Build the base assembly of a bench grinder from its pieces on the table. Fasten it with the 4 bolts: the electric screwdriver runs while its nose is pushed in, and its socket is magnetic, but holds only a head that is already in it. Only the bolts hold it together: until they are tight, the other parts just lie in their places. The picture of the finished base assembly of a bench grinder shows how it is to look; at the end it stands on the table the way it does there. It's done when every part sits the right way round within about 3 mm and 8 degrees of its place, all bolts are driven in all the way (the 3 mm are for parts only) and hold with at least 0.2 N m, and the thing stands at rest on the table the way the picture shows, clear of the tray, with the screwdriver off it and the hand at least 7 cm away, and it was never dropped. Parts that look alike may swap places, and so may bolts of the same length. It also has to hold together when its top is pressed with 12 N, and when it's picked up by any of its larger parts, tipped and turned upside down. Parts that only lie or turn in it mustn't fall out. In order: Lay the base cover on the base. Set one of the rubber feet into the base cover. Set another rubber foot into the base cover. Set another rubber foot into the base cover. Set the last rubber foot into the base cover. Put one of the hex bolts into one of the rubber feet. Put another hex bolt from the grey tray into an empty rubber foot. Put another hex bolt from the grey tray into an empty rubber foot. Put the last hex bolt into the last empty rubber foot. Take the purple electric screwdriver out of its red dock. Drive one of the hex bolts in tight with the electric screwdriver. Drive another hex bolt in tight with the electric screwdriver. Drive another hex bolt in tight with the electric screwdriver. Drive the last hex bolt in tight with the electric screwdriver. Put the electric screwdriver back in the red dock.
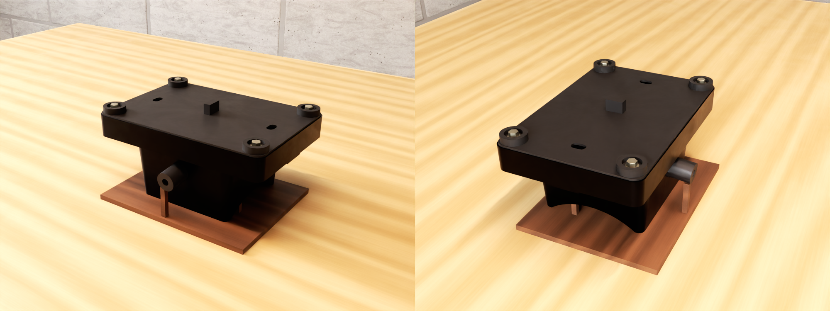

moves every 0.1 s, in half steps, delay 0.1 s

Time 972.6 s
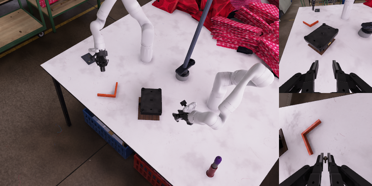C552 R446868596513587453420537548011e472731653 L569844489457567560581500559037e654740475

R545488444487464494500
R545488444487464494500
R545490444488462492500
R544490446489462490500
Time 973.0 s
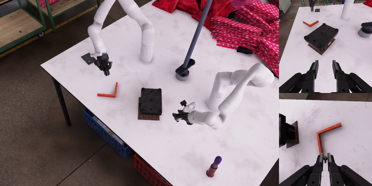C552 R455865584528582451412543521011e466734651 L569844489457567560581500559037e654740475

R542488445489464490500
R544488446489464490500
R546490447490462488500
R548490448492462489500
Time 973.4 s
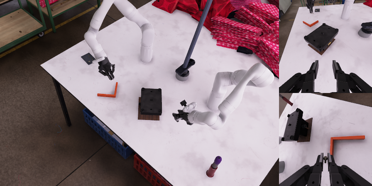C552 R464863573546576455413549494011e459740645 L569844489457567560581500559037e654740475

R545490448493464488500
R547490449493464488500
R549492450495462487500
R550490451495462487500
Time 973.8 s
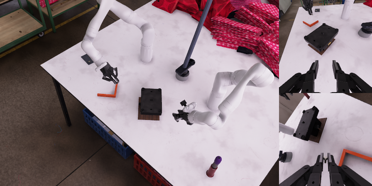C552 R474861562563569465423555469011e453748635 L569844489457567560581500559037e654740475

R550490451495464487500
R550492453494464488500
R553492450491466491500
R557492447485468495500
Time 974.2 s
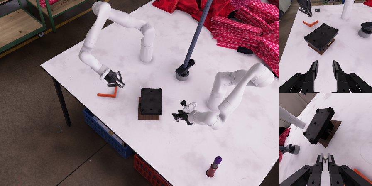C552 R484859552576562482439560448011e448758621 L569844489457567560581500559037e654740475

R560492445478472496500
R565492445473472496500e507526452
R565492445471474495500
R566492446470474492500
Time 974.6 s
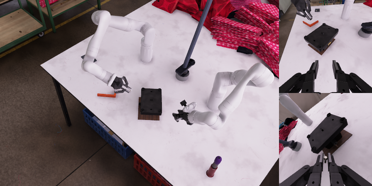C552 R496857541581558491454552428011e449765609 L569844489457567560581500559037e654740475

R565492449471474491500
R566492450474474490500
R568492451475474488500
R572496453476474486500
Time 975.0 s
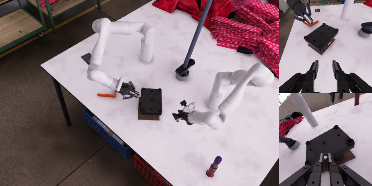C552 R510855530586552496473538412011e450773599 L569844489457567560581500559037e654740475

R571496454475474483500
R574494453476474482500
R574496453477474482500
R572496453480474481500
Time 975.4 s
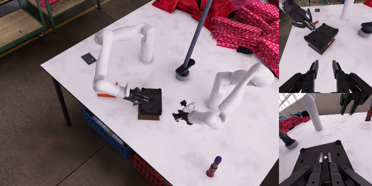C552 R525854520591542505495523403011e454786586 L569844489457567560581500559037e654740475

R570494452481474480500
R562500459484476479500
R553508468485478480500
R538516476487480480500
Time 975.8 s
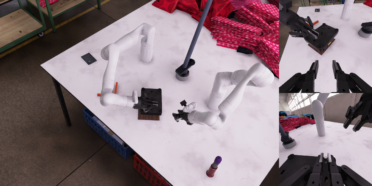C552 R539853511594531517515509402011e465803571 L569844489457567560581500559037e654740475

R522522486492484485500
R510524494494490490500
R501514498
hold
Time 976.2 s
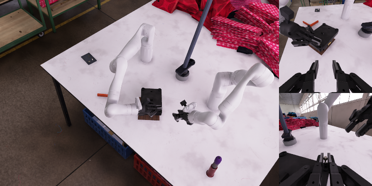C552 R544858507594522526527500404011e477820561 L569844489457567560581500559037e654740475

hold
R498500499
hold
hold
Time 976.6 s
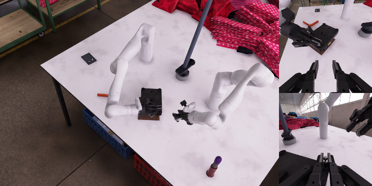C552 R544858507594522526527499404011e477820561 L569844489457567560581500559037e654740475

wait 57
R500506500
R497512501
R497514501
R498508499
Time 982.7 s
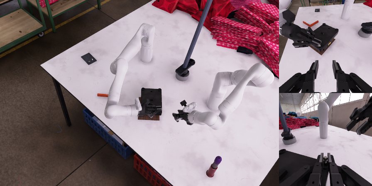C552 R544860507594522526527499404011e477821561 L569844489457567560581500559037e654740475

R500504500
R502506501
R500504500
hold
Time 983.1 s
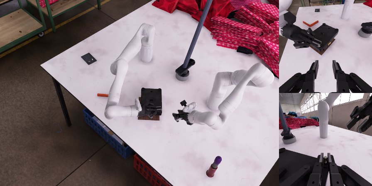C552 R544861507594522526527499404011e478822561 L569844489457567560581500559037e654740475

hold
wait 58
R500502500
R500504500
hold
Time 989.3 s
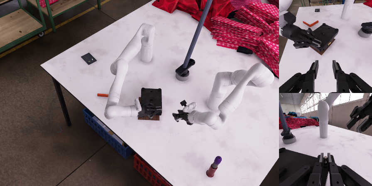C552 R544861507594522526527499404011e478822561 L569844489457567560581500559037e654740475

R500504500
hold
R500502500
hold
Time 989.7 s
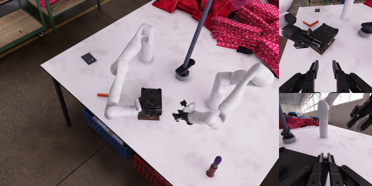C552 R544862507594522526527499404011e478823561 L569844489457567560581500559037e654740475

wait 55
R500502500
hold
R500504500
R500504500
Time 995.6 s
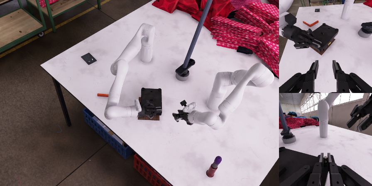C552 R544862507594522526527499404011e478823561 L569844489457567560581500559037e654740475

R500506500
hold
R500504500
hold
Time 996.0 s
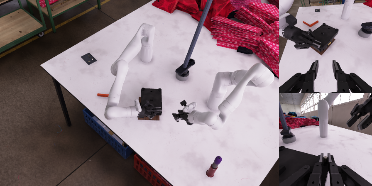C552 R544863507594522526527499404011e478824561 L569844489457567560581500559037e654740475

hold
hold
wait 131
R500500500500498500515
R500500500500498500510
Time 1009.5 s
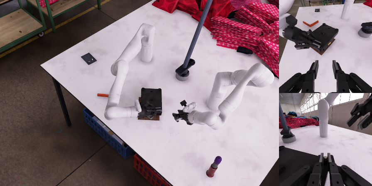C552 R544863507594522526527499404011e478824561 L569844489457567560581500559037e654740475

hold
hold
R499492502
R498478504
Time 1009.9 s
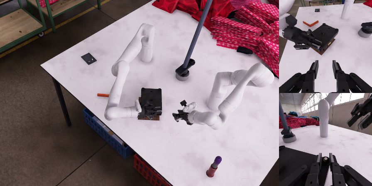C552 R544863507594522527528499404021e479825560 L569844489457567560581500559037e654740475

R488468512499502502500
R473470529498502508500
R458478542497504512500
R446480556496502513500
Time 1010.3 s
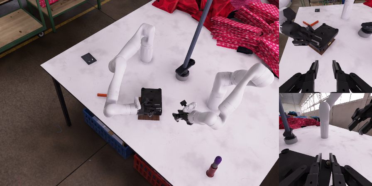C552 R541858510593524526527499404021e473817564 L569844489457567560581500559037e654740475

R434484568494504517500
R426484575493504519500
R421482580495504520500
R423484581495502520500
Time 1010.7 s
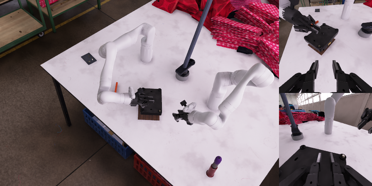C552 R529854523591535523525498403021e458797578 L569844489456567560581500559037e654740475

R424484579494502522500
R424488579494502522500
R421490580495504520500
R421494580495504520500e487426582
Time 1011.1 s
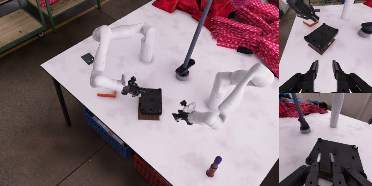C552 R514851539585549519523497403021e449779595 L569844489456567560581500559037e654740475

R422498578497504521500
R424500579497502521500
R424506579495502520500
R427506578495502520500
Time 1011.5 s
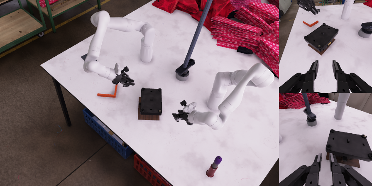C552 R497851556578561514520497402021e447765613 L569844489456567560581500559037e654740475

R425510577497504521500
R425514577497504521500
R425516577495504520503
R427518578495502520503
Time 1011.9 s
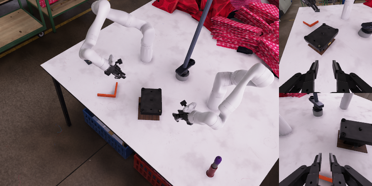C552 R482853572569572510518496402021e447756629 L569844489456567560581500559037e654740475

R426520580497504521503
R429522579497504521496
R424524579497504521500
R427522578497502521500
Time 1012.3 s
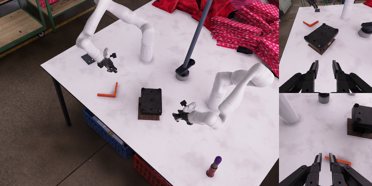C552 R467857589558581505516495401020e449749643 L569844489456567560581500559037e654740475

R426522580497504521500
R427520578497504521500
R425522577497504521500
R426520575497504521500
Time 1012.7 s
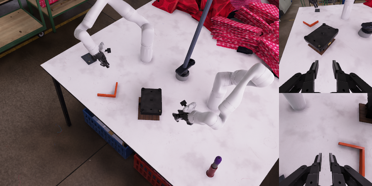C552 R451862605546589501514494401020e452746655 L569844489456567560581500559037e654740475

R427520578497504521500
R425520577498504521500e518488540
R424520579498504521503
R427522578497504521503
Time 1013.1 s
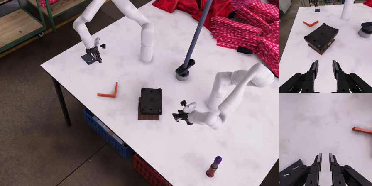C552 R436866621533594498512494401020e455743666 L569844489456567560581500559037e654740475

R426522580497504521503
R433528570497502521496
R443534559498504519500
R464536538498504517500
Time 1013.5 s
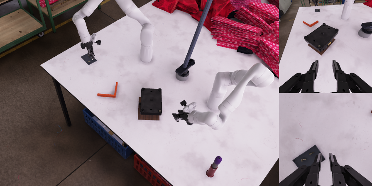C552 R421871637519598495511493401019e457744675 L569844489456567560581500559037e654740475

R483534516498502513500
R497522501
R501510498501500503500
hold
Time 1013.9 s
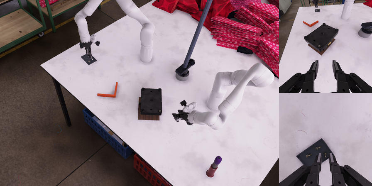C552 R416877642511599493509492401019e456745678 L569844489457567560581500559037e654740475

hold
R500500500
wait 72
R500502500
R496512498
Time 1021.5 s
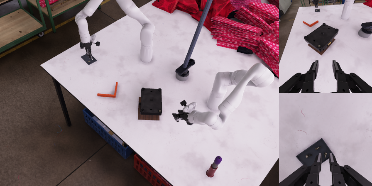C552 R416877642511599494509493401019e456745678 L569844489457567560581500559037e654740475

R492526498500498500500
R490534497
R492532498500498500500
R496526498
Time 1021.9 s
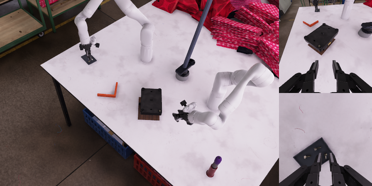C552 R414882642511599494510493401019e453748678 L569844489457567560581500559037e654740475

R498520499
R501516498
R504516497
hold
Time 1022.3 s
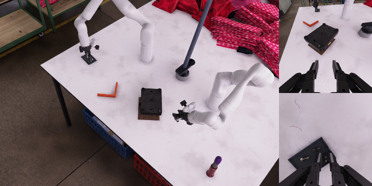C552 R414887641511599494511493401019e450751677 L569844489457567560581500559037e654740475

R500504500
hold
R500502500500500500487
R500500500
